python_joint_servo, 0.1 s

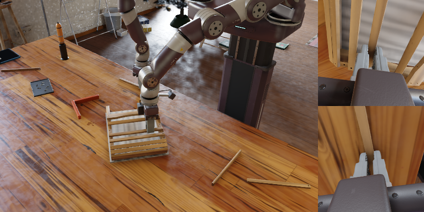R joints 39 94 -6 111 1 -19 44, 263 -358 15, 0 -1 -100, -99 -10 0, 13. L joints -27 105 -12 41 -2 45 -8, 534 -50 74, 2 2 -100, -59 -80 -2, 13. Torso joints 886. Base. Camera 1187 579 825, -61 -54 -58, -67 74 0
right.servo_j([0.681, 1.648, -0.105, 1.937, 0.012, -0.338, 0.767])
right.gripper.move(0.013)
left.servo_j([-0.477, 1.839, -0.208, 0.717, -0.034, 0.784, -0.136])
left.gripper.move(0.013)
torso.move(0.886)
base.move(0.000, 0.000, 0.000)

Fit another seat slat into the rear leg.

right.servo_j([0.680, 1.648, -0.106, 1.937, 0.013, -0.335, 0.766])
right.gripper.move(0.000)
left.servo_j([-0.476, 1.852, -0.211, 0.698, -0.034, 0.798, -0.140])
left.gripper.move(0.000)
